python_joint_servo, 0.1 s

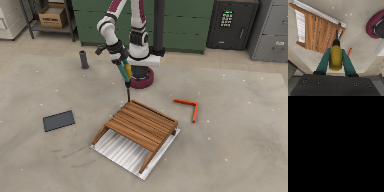R joints 18 -1 118 -1 80 -131, 288 -5 259, 5 34 -94, -99 15 0, 35. Camera 1177 185 997, -72 -10 -69, -13 99 0
arm.servo_j([0.308, -0.009, 2.062, -0.014, 1.388, -2.289])
arm.gripper.move(0.035)

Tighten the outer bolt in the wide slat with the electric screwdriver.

arm.servo_j([0.334, -0.030, 2.088, -0.021, 1.394, -2.316])
arm.gripper.move(0.026)
